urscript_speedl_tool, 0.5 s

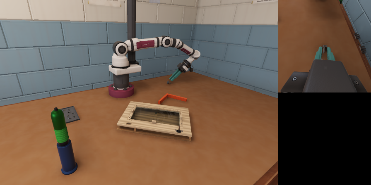R 259 385 1140, -65 76 -4, -22 -14 96, 16. Camera 426, 1 40 91, 100 -2 0

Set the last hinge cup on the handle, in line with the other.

speedl(in_tool([-0.017, -0.004, 0.032, -0.01, 0.01, 0.00]), a=5)
rq_move(203)
